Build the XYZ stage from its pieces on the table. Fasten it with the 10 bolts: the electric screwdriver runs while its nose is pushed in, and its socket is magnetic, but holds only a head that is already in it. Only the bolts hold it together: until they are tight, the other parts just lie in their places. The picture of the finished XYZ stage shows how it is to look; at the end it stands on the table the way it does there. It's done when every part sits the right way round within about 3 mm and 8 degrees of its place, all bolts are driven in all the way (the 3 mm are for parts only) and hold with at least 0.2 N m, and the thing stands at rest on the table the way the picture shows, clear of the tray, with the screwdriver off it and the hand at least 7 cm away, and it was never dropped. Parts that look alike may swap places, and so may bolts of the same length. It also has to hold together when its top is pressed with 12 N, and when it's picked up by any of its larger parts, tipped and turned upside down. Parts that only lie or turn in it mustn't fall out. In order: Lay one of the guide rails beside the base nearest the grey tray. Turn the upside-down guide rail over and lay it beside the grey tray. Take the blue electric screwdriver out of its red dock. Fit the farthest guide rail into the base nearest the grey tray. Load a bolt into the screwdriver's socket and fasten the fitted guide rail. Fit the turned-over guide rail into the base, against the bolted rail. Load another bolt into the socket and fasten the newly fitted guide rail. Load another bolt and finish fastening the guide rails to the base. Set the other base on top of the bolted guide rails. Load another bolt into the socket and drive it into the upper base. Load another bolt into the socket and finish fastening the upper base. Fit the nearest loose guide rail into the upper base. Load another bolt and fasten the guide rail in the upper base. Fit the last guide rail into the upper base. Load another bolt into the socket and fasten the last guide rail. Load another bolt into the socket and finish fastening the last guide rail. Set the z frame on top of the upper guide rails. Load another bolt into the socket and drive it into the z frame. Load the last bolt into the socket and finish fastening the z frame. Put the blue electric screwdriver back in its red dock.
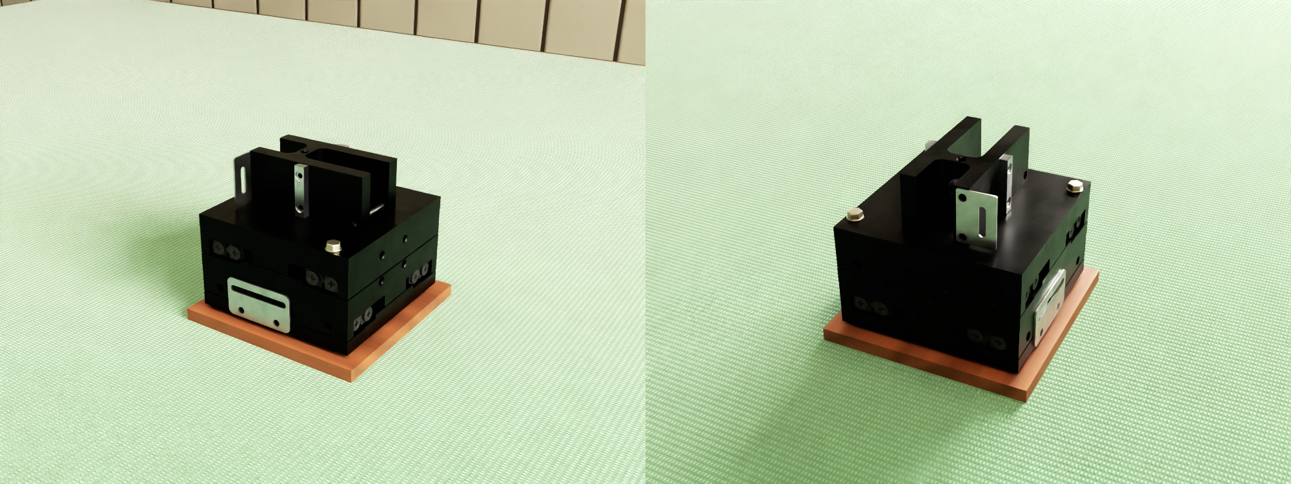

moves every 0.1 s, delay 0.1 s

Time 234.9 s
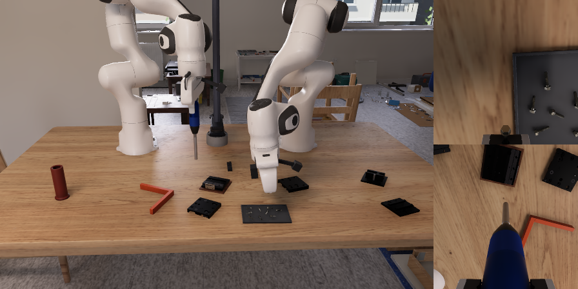C523 R482588533502600500486501401035e411495621 L542646503514599499501499400002e583515572

L494495513500466500500
L493495513501466500500
L493494512501466499500
L493495512501466499500
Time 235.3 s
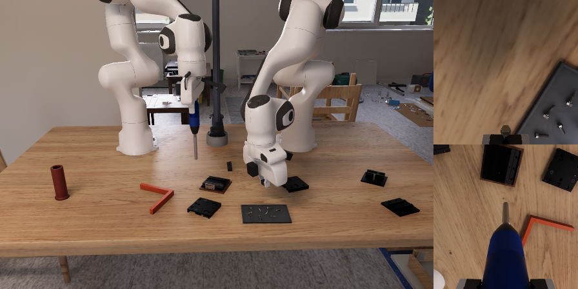C523 R482588533502600500486501401035e411495621 L539644508512599506551500414002e580512575

L493496512501467499500
L493495513502467498500
L493495513504466498500
L492494513505467498500
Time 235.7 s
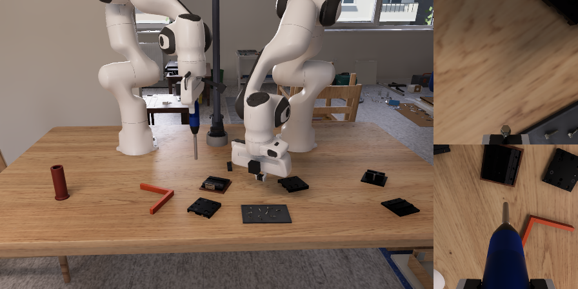C523 R482588533502600500486501401035e411495621 L537642514508599514587500451002e578510578

L493494512507467498500
L492495512509467499500
L493496513511468500500
L493495513512469501500
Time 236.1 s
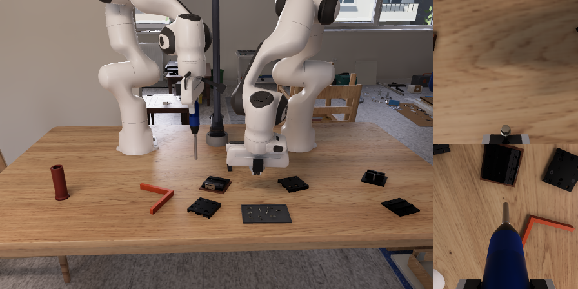C523 R482588533502600500486500401035e411495621 L533640519500596527600500500002e578509580

L492495512513469503500
L492495512514469505500
L492495512515470508500
L492495511515471510500
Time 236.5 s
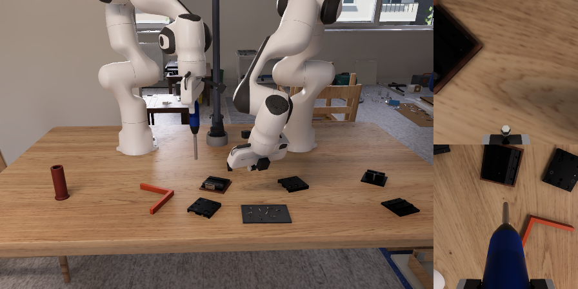C523 R482588533502600500486500401035e411495621 L530638525479589541589500546002e579509580

L493495510515472512500
L493495509515472515500
L493495508514473518500
R501499500 L493494507513474520500
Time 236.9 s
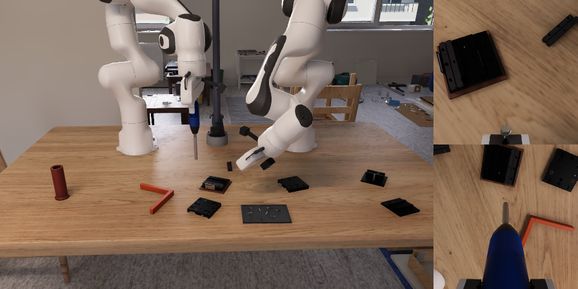C523 R482588533502600500486500401035e411495621 L526636529445572542561501579002e584509580

R508496500 L493494507511475521500
R517492500 L494494507509476523500
R530486501 L494495507508477525500
R542482501 L495495507506478526500e523511486
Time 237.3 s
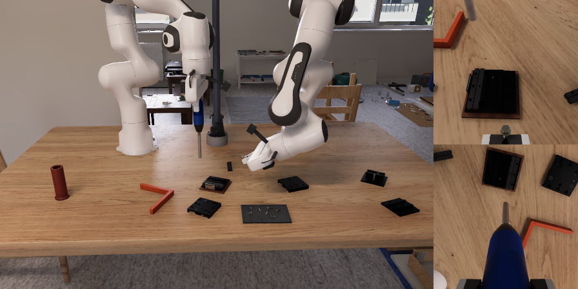C523 R487586533501600500486501401035e412495620 L523633532414544525528501596002e590509578

R549479502 L496495506504480525500
R551479501 L497495504502482522500
R551478501 L498497502501488515500
R549480501 L500499502501495507500
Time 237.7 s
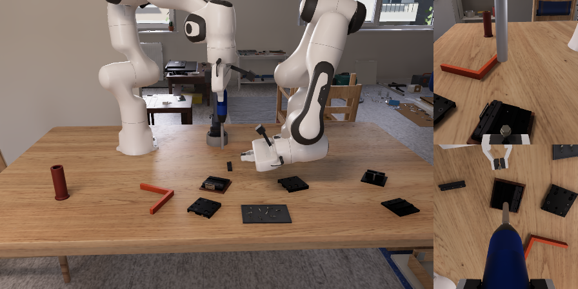C523 R507578534501600500486500401035e419495613 L521631535401512500500501600002e598514573

R538487501 L500499501500499503500
R526497502
R513506501
R504512501
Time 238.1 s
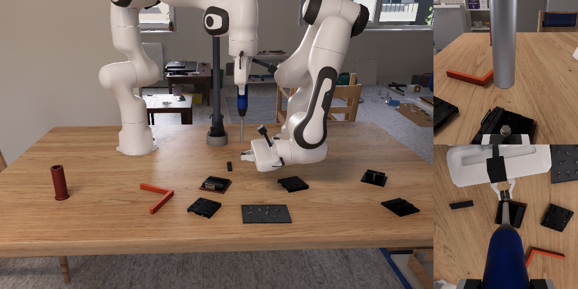C523 R522574535501600500486500401035e427497606 L521631535400507497497500600002e600516571

R500510500
R499505500
hold
hold
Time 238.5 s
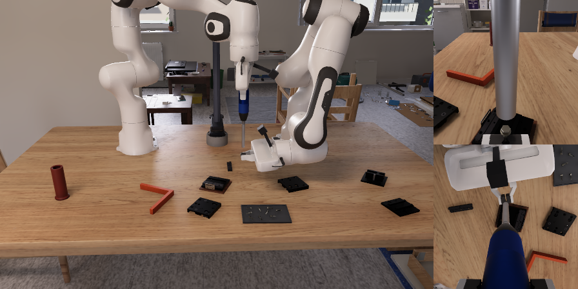C523 R522578535501600500486500401035e428498605 L521631535400507497497500600002e600516571

L501500500500499500500
hold
L500500500
hold
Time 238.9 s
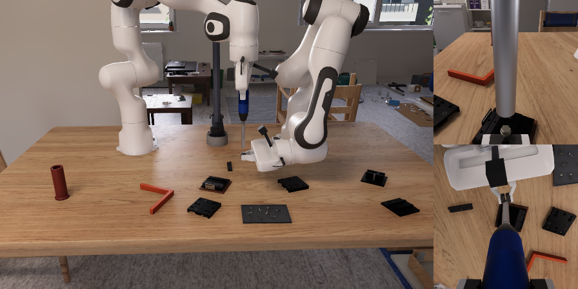C523 R522578535502600500486500401035e428498605 L521631535400507496496500600002e600516571

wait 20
R500500500
R498504500
R496508500
R497508500
R499506500
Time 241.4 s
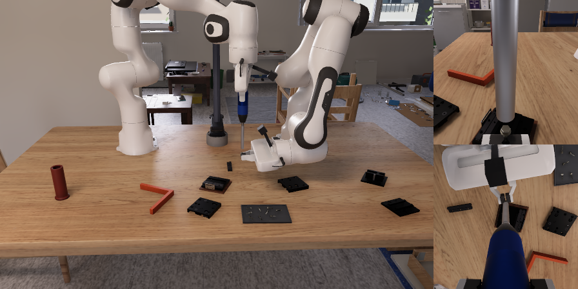C523 R522580535502600500486500401035e428498605 L521631535400507496496500600002e600516571

R500503500
R500502500
R500501500
R500502500
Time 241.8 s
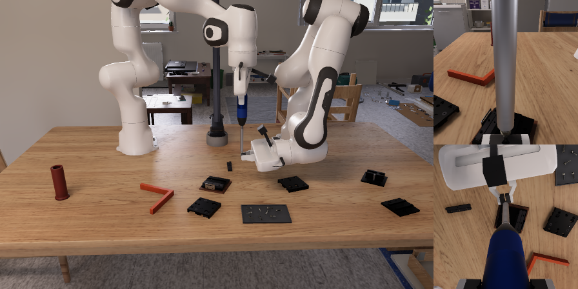C523 R521582535502600500486500401035e428498604 L521631535400507496496500600002e600516571

hold
R499501501
R499500500
R500499499
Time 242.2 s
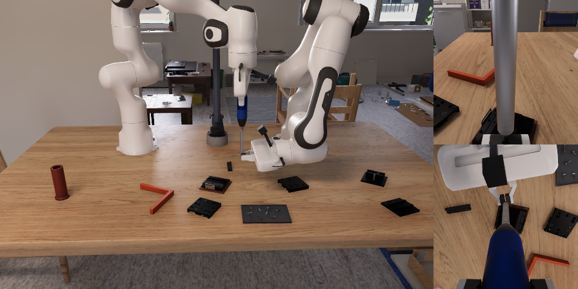C523 R521583535502600500486500401035e428498604 L521631535400507496496500600002e600516571

hold
R501499500
hold
R501500501
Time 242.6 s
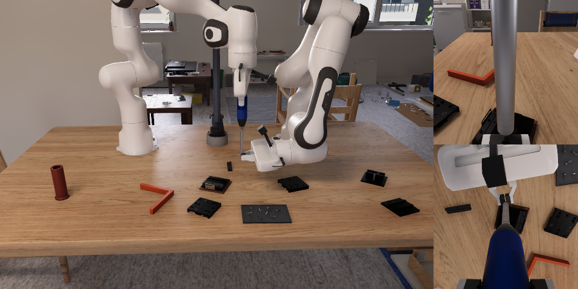C523 R521583535502600501486501401035e428498604 L521631535400507496496500600002e600516571

R501500501499500500500
hold
R499499501
hold
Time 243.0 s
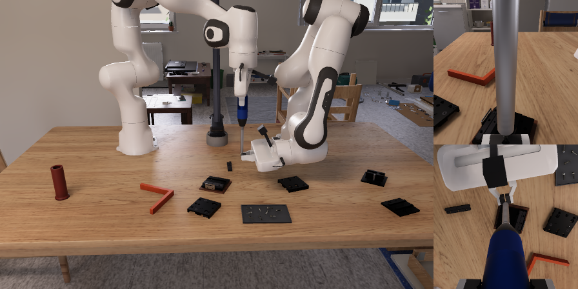C523 R522583535501600500486500401035e428498604 L521631535400507496496500600002e600516571

R499500500
R500502499
R500504499
R500505500
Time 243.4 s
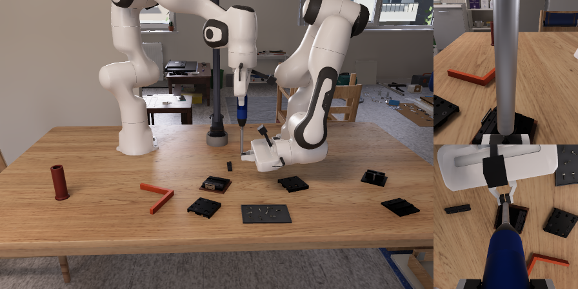C523 R521583535502600500486500401035e428498604 L521631535400508496496500600002e600516571

R500506500
R500506500
hold
hold
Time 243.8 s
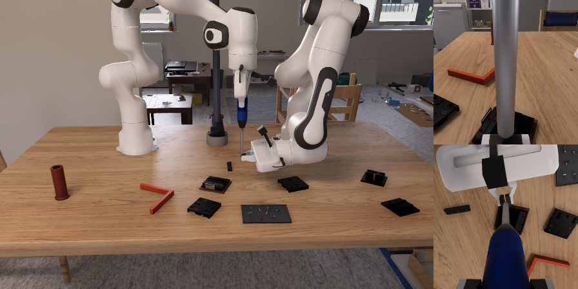C523 R521584535501600500486500401035e429498604 L521631535400508496496500600003e600516571

R499501500 L500498500
R499500500
R499499500
R500500500
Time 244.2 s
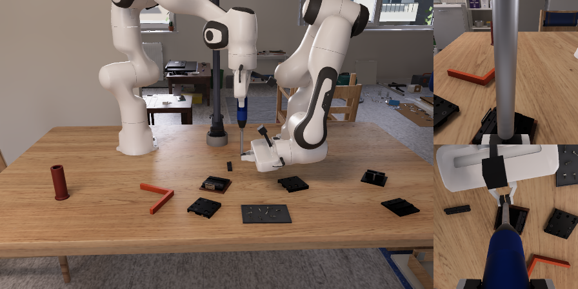C523 R521584535502600500486500401035e428498604 L521631535400508496496500600002e600516571

hold
hold
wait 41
L500500500500500500514
L500500500500500500510
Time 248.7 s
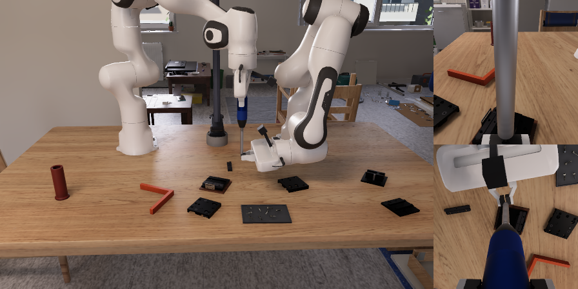C523 R521584535502600500486500401035e428498604 L521631535400508496496500600002e600516571

hold
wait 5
R500499500
hold
hold
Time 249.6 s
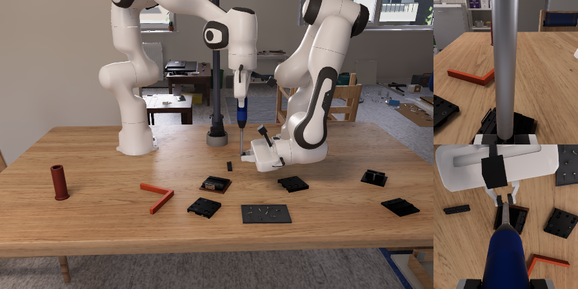C523 R521584535501600500486500401035e429498604 L521631535400508496496500600012e600516571

hold
hold
hold
hold
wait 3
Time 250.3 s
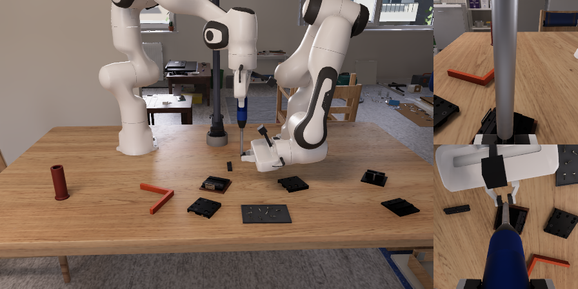C523 R521584535501600500486500401035e428498604 L521631535400508496496500600012e600516571

hold
hold
hold
hold
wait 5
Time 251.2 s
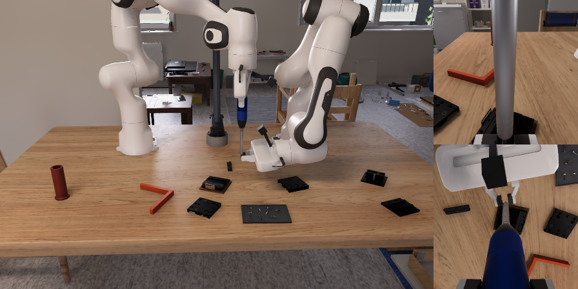C523 R521584535501600500486500401035e428498604 L521631535400508496496500600012e600516571

hold
hold
hold
hold
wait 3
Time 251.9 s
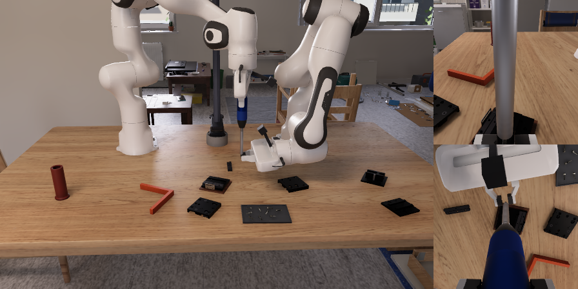C523 R521584535501600500486500401035e428498604 L521631535400508496496500600012e600516571

hold
hold
hold
hold
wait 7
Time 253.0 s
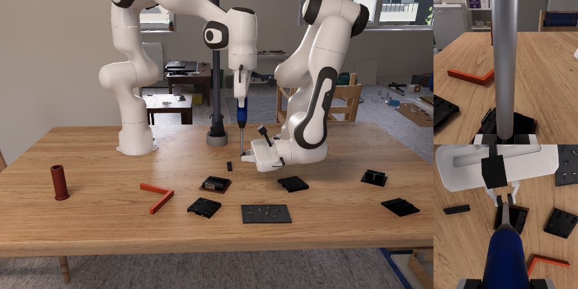C523 R521584535501600500486500401035e428498604 L521631535400508496496500600012e600516571

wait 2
R500497500
R500493500 L500501500
R500487500 L500502500
R500483500 L501504500
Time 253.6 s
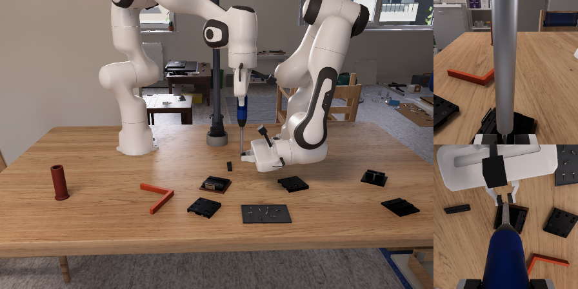C523 R521582535501600500486500401035e428498604 L521631535400508496496500600012e600516571

R496488499 L500504500500499498500
R490497497501500500500 L498505500500497496488
R480512494 L496505501501494492500
R471524490501500500500 L495507502502490488500
